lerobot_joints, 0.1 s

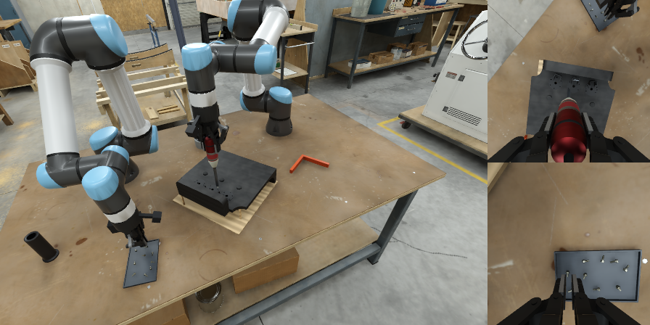R joints -12 10 126 133 87 93, 512 -362 55, -4 6 -100, 97 -25 -6, 8. L joints 40 15 83 99 90 -6, 433 -70 282, 0 -1 -100, -73 -69 0, 37. Camera 1076 -218 724, -72 29 -63, 41 91 -5
{"right_j1.pos": -11.5, "right_j2.pos": 9.7, "right_j3.pos": 126.3, "right_j4.pos": 133.1, "right_j5.pos": 87.0, "right_j6.pos": 92.7, "right_grip.pos": 9, "left_j1.pos": 40.1, "left_j2.pos": 14.8, "left_j3.pos": 83.1, "left_j4.pos": 98.9, "left_j5.pos": 90.0, "left_j6.pos": -6.4, "left_grip.pos": 44}

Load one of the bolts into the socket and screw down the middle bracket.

{"right_j1.pos": -8.7, "right_j2.pos": 9.8, "right_j3.pos": 127.3, "right_j4.pos": 135.8, "right_j5.pos": 93.4, "right_j6.pos": 98.0, "right_grip.pos": 11, "left_j1.pos": 40.1, "left_j2.pos": 14.7, "left_j3.pos": 83.0, "left_j4.pos": 98.8, "left_j5.pos": 90.0, "left_j6.pos": -6.4, "left_grip.pos": 32}
